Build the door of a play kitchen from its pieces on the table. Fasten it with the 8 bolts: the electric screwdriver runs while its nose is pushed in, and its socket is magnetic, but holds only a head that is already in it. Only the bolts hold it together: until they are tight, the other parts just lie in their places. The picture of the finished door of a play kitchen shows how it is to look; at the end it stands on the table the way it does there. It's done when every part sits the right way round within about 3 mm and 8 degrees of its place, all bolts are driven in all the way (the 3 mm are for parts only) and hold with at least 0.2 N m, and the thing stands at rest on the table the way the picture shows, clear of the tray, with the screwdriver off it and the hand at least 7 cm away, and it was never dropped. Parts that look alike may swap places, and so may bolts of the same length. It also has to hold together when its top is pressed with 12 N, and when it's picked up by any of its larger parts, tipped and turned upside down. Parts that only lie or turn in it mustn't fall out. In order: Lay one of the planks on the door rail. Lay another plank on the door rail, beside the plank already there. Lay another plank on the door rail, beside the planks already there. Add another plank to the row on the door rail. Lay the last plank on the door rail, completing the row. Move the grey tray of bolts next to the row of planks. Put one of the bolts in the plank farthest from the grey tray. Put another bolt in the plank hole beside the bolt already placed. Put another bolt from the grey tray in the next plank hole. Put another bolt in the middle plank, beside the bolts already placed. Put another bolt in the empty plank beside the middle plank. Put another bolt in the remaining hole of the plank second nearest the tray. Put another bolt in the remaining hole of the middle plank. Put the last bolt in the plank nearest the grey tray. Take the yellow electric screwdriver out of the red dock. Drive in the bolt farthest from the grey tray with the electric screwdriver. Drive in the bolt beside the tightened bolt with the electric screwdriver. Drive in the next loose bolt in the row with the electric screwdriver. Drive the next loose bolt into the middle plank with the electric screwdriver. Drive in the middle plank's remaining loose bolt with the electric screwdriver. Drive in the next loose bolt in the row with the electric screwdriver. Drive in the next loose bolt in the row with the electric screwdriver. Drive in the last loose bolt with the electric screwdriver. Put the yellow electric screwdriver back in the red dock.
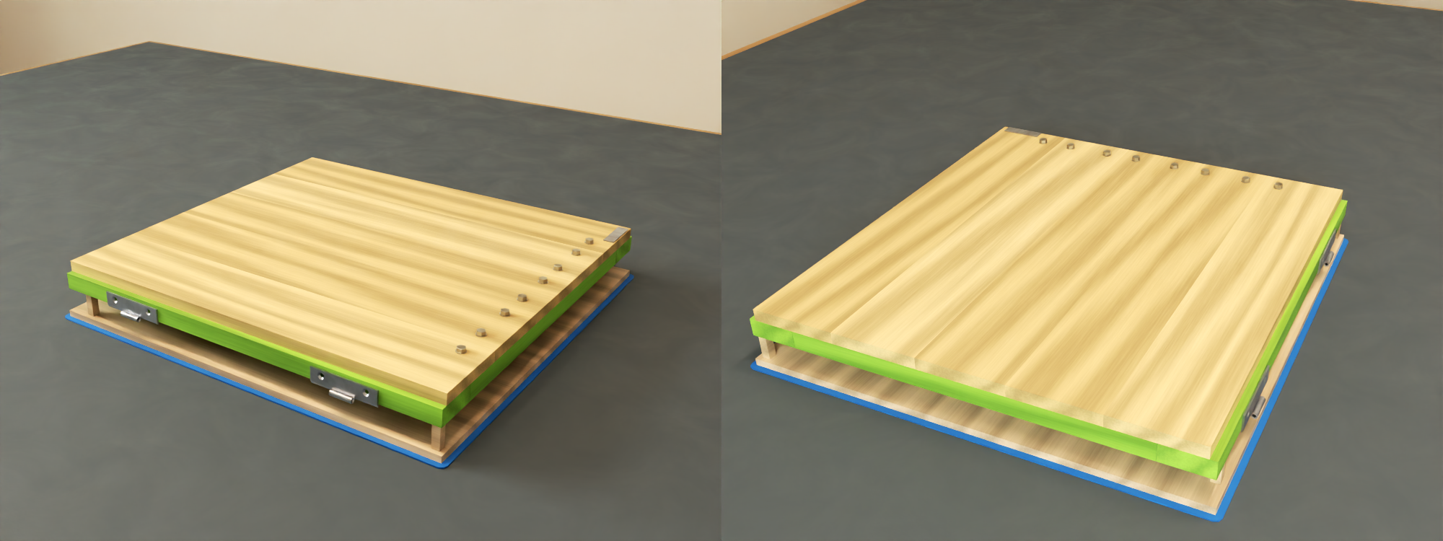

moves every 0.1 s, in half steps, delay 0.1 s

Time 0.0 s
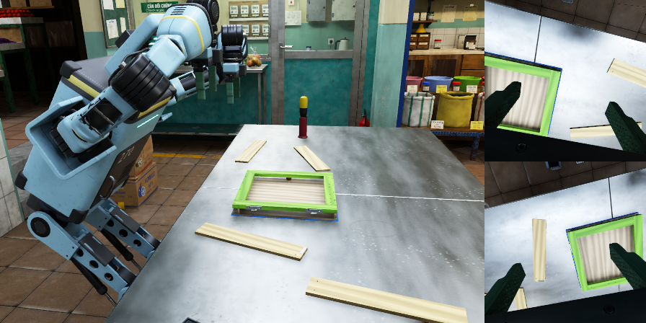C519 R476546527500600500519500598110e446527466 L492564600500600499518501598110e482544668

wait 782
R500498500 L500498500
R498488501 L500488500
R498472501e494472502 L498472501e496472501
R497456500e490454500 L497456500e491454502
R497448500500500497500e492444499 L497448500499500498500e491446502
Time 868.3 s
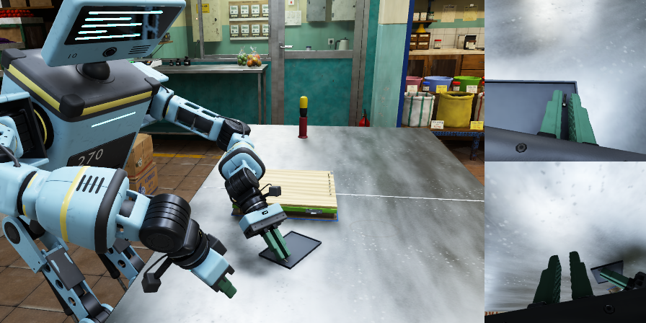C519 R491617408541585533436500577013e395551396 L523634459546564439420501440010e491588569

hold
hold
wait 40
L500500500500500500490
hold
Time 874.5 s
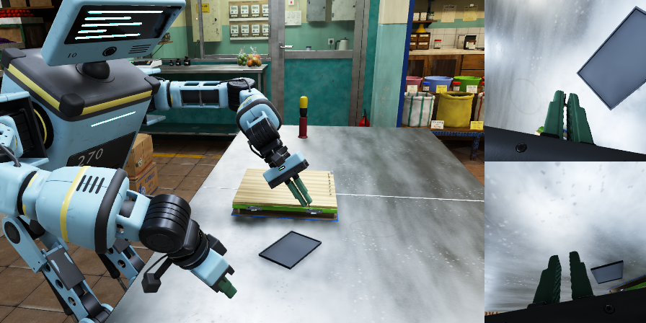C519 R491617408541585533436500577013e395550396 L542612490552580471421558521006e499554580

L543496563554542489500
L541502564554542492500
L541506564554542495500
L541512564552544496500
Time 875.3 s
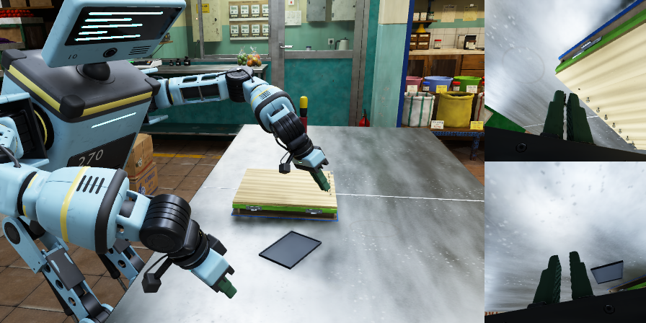C519 R491618408540585533436500577013e395551396 L560615518551586505464516592006e499547581

L512530523520516503500
L506520511
L502514503
L501506502502500499500
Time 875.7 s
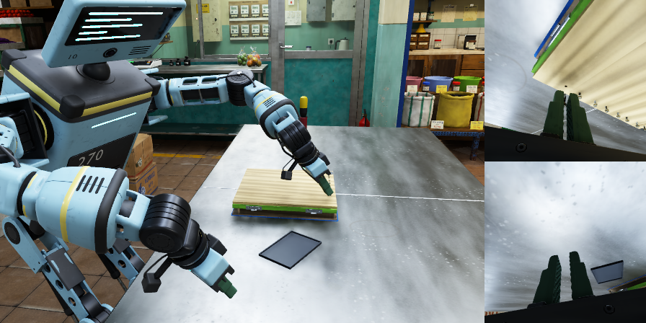C519 R491617408541585533436500577013e395551396 L563621523551585513476500597006e499550580

L500502500
hold
hold
hold
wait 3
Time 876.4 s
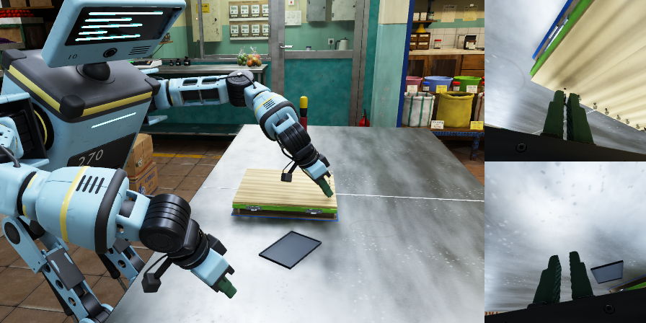C519 R491617408541585533436500577013e395551396 L563622523551585513476499597006e499550579

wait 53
L500504497
L500506497
L500506500
L500506500
L500506500
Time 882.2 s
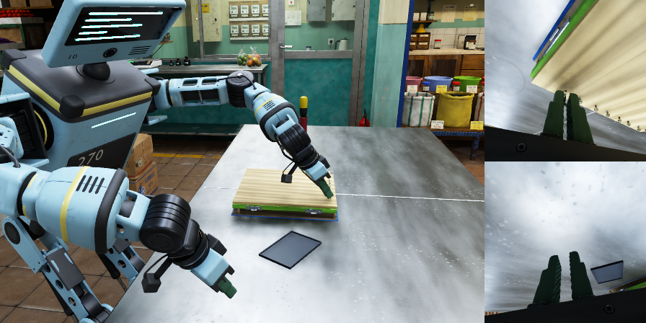C519 R491617408541585533436500577013e395551396 L563623523551585513476499597006e499551579

L502504499
L500504500
L500504500
L500504500
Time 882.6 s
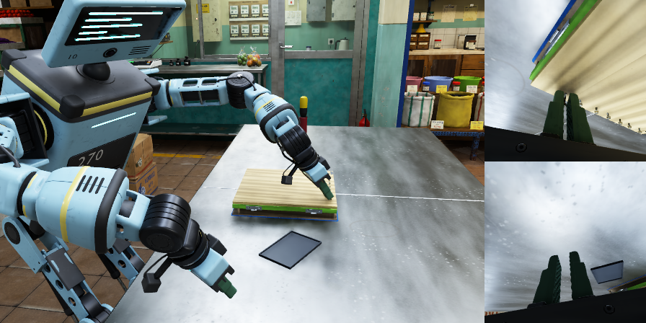C519 R491617408541585533436500577013e395551396 L563624523551585513476499597006e499551579

hold
L500502500
hold
hold
hold
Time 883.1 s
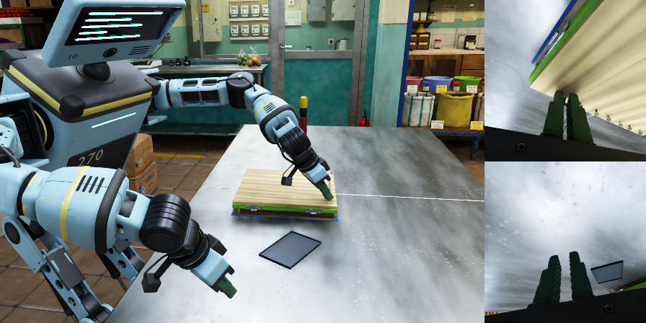C519 R491617408541585533436500577013e395551396 L563624523551585513476499597006e499552578

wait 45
L500500500500500500514
L500500500500500500507
hold
hold
hold
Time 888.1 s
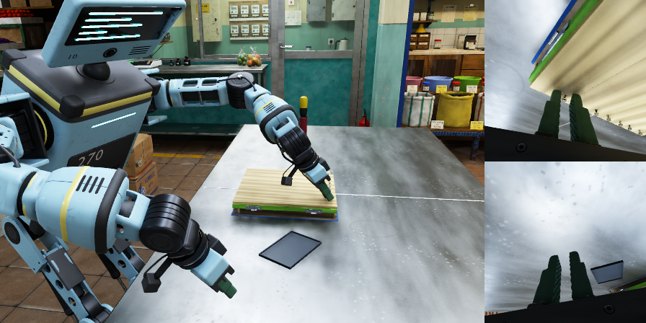C519 R491617408541585533436500577013e395551396 L563624523551585513476499597013e499552578

hold
hold
hold
hold
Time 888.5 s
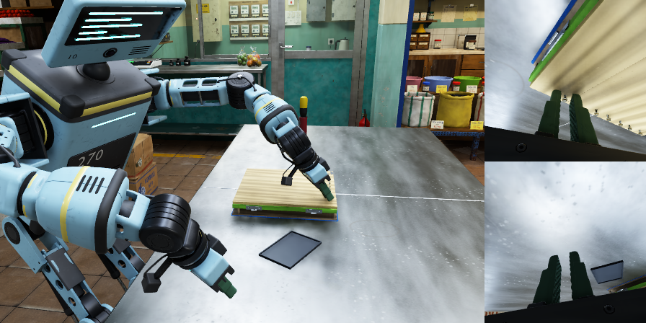C519 R491617408541585533436500577013e395551396 L563624523551585513476499597013e499552578

hold
hold
hold
hold
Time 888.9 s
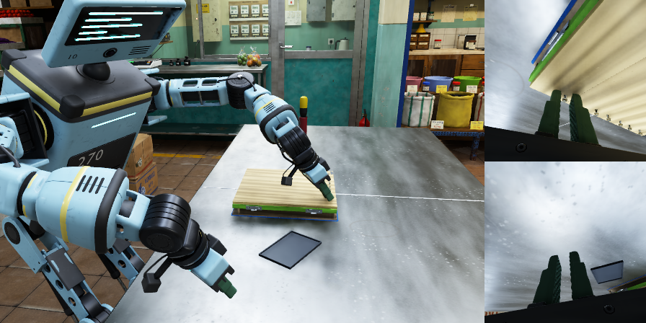C519 R491617408541585533436500577013e395551396 L563624523551585513476499597013e499552578

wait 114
L500496500
L502488499
L504476499
L513464498
L526450495
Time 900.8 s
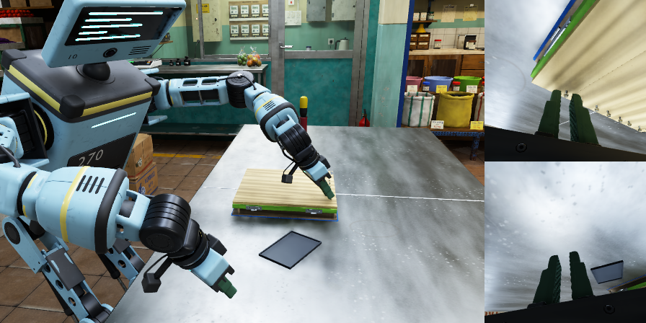C519 R491617408541585533436500577013e395551396 L564622523551585513476499597013e499550579

L537438492
L544430492
L550428490
L547434489
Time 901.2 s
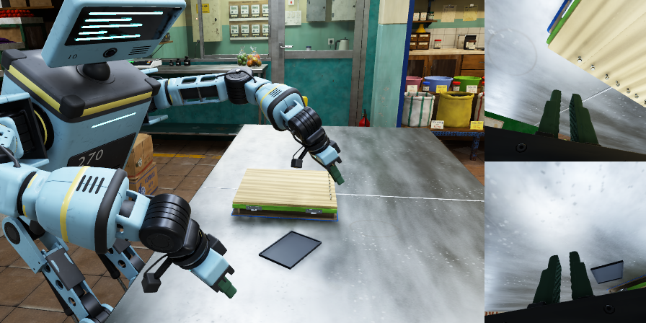C519 R491617408541585533436500577013e395551396 L571609521551585513476499597013e499547575

L537448492
L526464495
L516478498
L507490500
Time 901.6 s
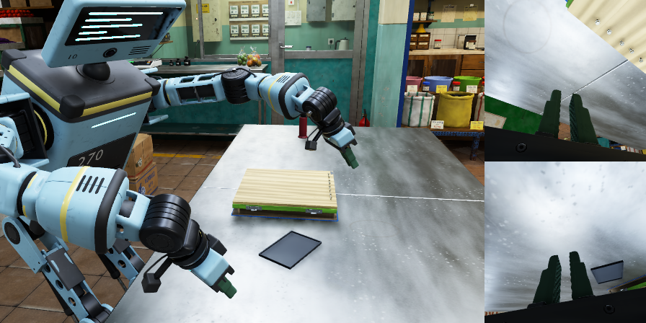C519 R491617408541585533436500577013e395551396 L579597520551585513476499597013e497545566

hold
hold
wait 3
B500501500
B499502500
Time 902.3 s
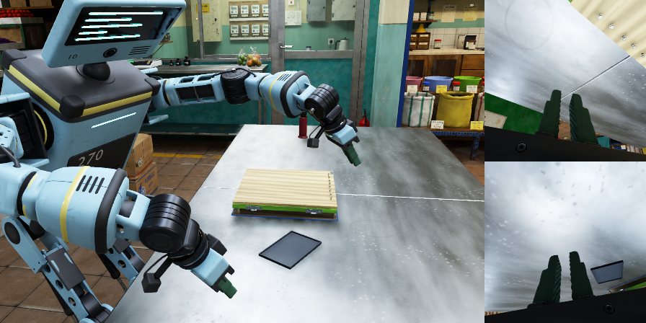C519 R491617408541585533436500577013e395551396 L580596520551585513476499597013e497545565

B499504500
B498506500
B498508500
B497510500
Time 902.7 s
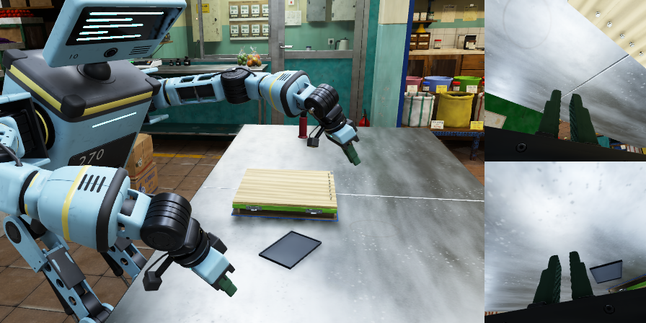C519 R492617409541585534436500577013e395551397 L581596521551585513476499597013e497545567

B497511500
L500500500 B497513500
B496515500
B495517500
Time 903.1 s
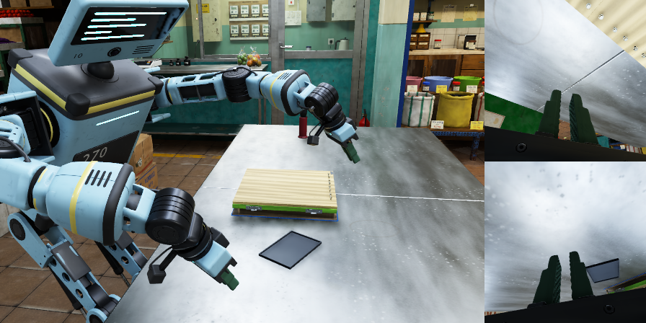C519 R492617414541585534436500577013e396551402 L581596526551585513476499597013e498545572

B495518500
B495519500
B494521500
B494523500
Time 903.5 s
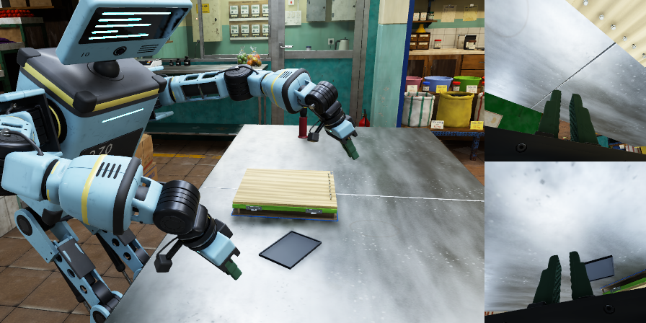C519 R494617422541585533436500577013e398551410 L583596534551585513476499597013e499545580

B493524500
B493526500
B493527500
B492528500
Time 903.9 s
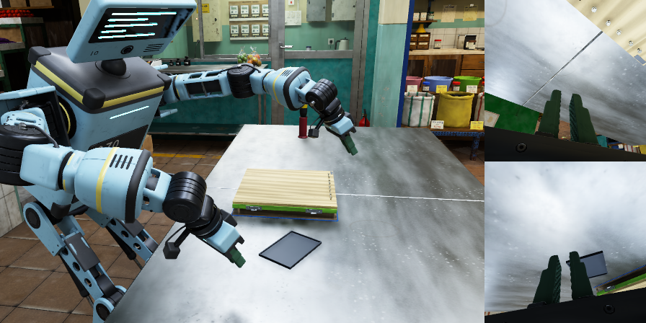C519 R496617433541585534436500577013e399551421 L585596545551585513476499597013e501545591

B492529500
B492531500
B491532500
B490533500
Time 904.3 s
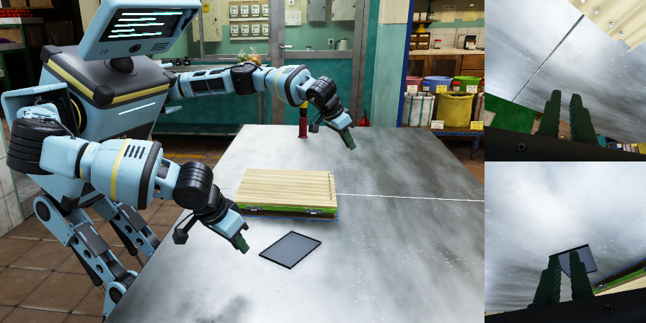C519 R498617446541585534436500577013e402551434 L587596558551585513476499597013e504545604

B491534500
B491535500
B490536500
B490537500
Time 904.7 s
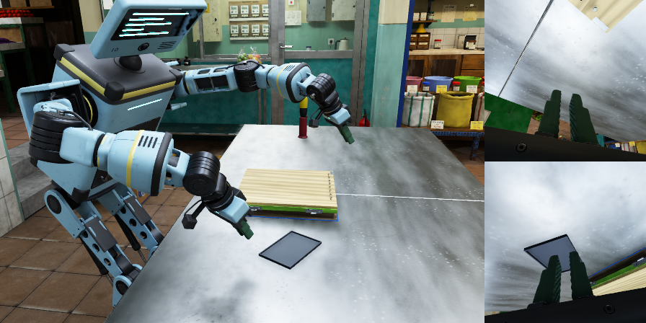C519 R501617462541585534436500577013e405551450 L590596573551585513476499597013e506545619

B490538500
B489538500
B489538500
B489539500
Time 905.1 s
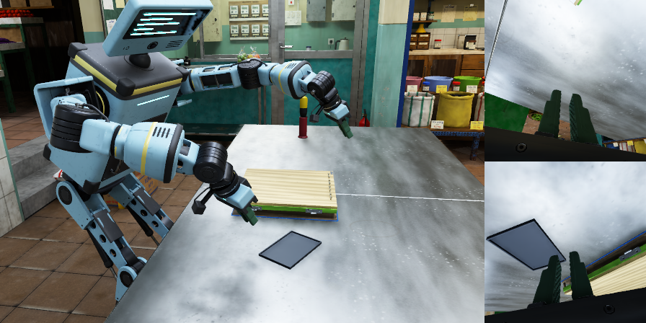C519 R504617479540585533436500577013e408551467 L593596590551585513476499597013e509545636

B489540500
B489540500
B489540500
B489541500
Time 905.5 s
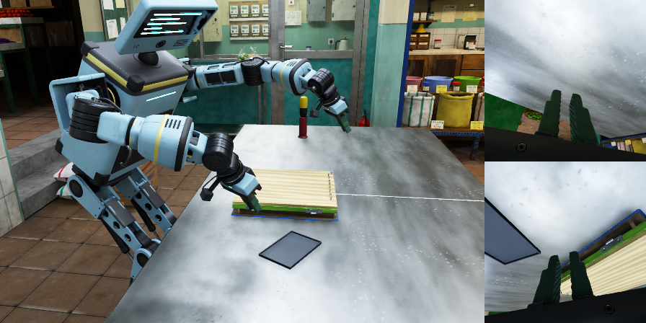C519 R507617496541585533436500577013e411551484 L596596608551585513476499597013e513545654

B489541500
B489540500
B489540500
B489540500
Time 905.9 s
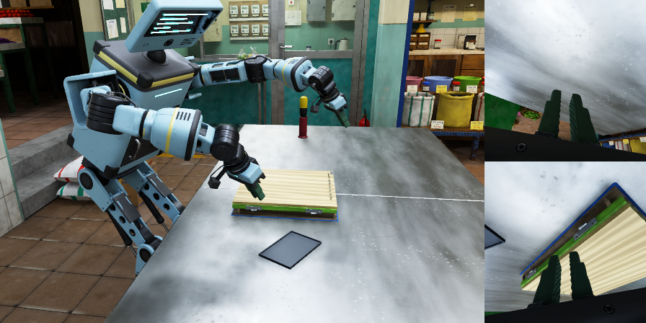C519 R511617515540585533436500577013e414551503 L600596627551585513476499597013e516545672

B489540500
B489540500
B489540500
B489539500
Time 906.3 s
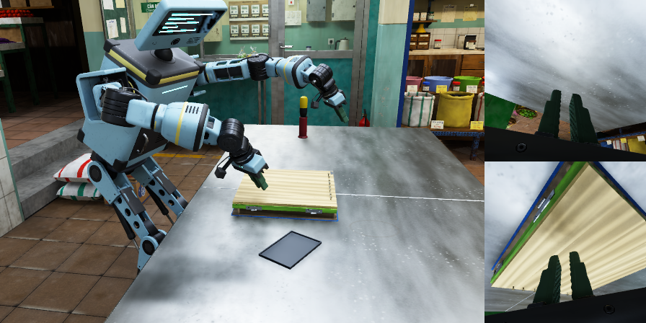C519 R514617533541585533436500577013e418551521 L603596644551585513476499597013e519545690

B490538500
B490538500
B490537500
B490537500
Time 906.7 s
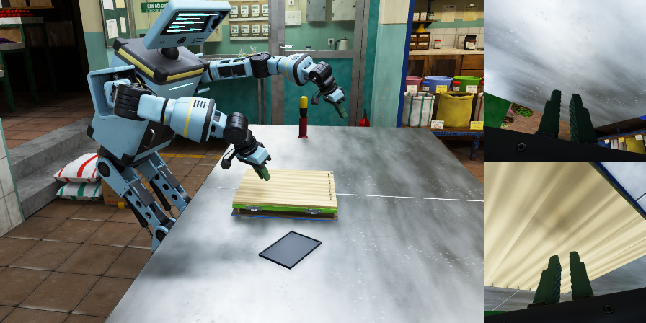C519 R517617550541585533436500577013e421551538 L606596662551585513476499597013e522545707

B490535500
B490534500
B491534500
B491533500
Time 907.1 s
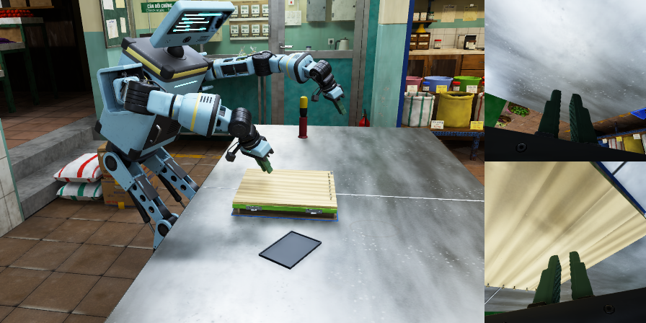C519 R520617566541585533436500577013e424551554 L609596678551585513476499597013e525545724

B491531500
B492530500
B492529500
B492528500
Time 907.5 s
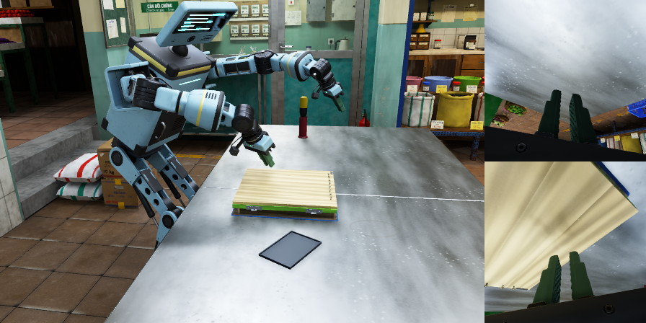C519 R523617580541585533436500577013e426551568 L612596692551585513476499597013e528545738

B493527500
B493525500
B493524500
B494522500
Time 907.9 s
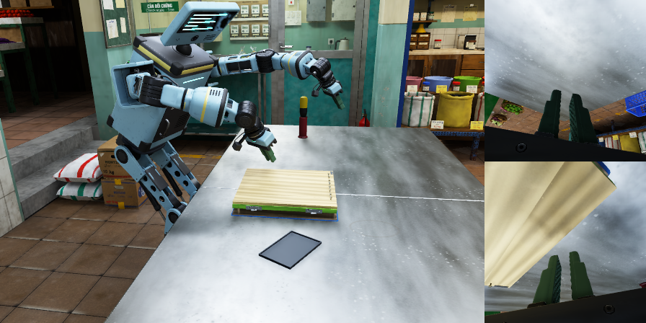C519 R525617593541585533436500577013e428551580 L614596704551585513476499597013e530545750

B495521500
B495519500
B495517500
B496515500
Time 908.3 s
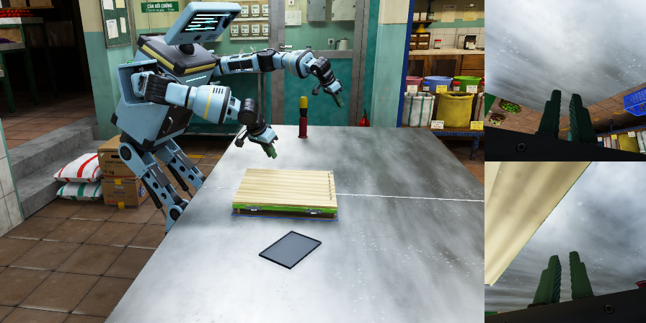C519 R527617602540585533436500577013e430551590 L616596714551585513476499597013e532545759

B496514500
B496513500
B497511500
B498509500
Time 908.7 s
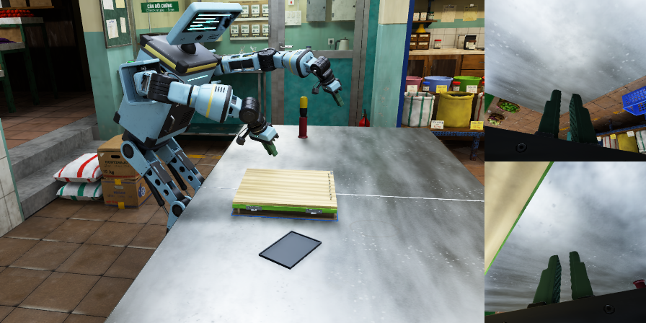C519 R528617608540585533436500577013e431551596 L617596720551585513476499597013e533545766

B498506500
B499505500
B499503500
hold
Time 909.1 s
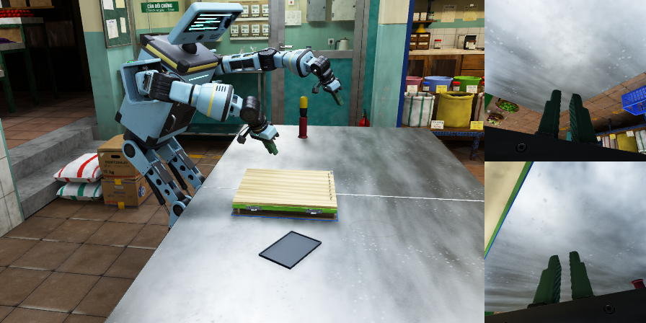C519 R528617611541585533436500577013e432551600 L617596723551585513476499597013e534545769

B500501505
B500501516
B500500531
B500500545
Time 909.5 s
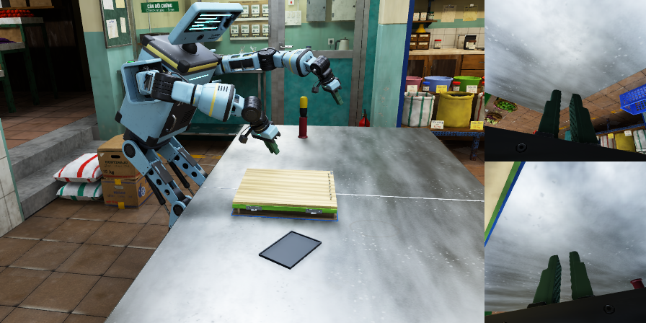C519 R531617614540585534434500575013e435551601 L618596728551585514474499597013e533545772

B500500556
B500500564
B500500569
B500500572
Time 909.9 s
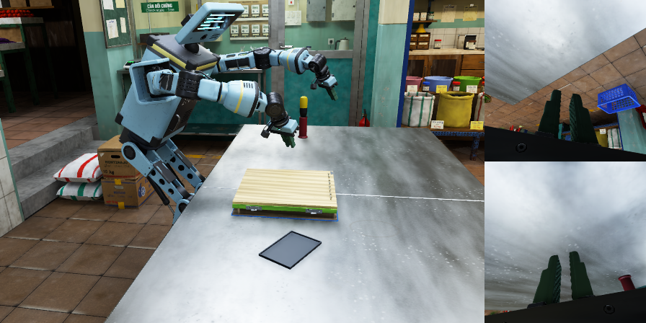C519 R550617636534585540423500564013e457551606 L617596762548585522459499591013e526545791

B500500571
B500500567
B500500560
B500500550
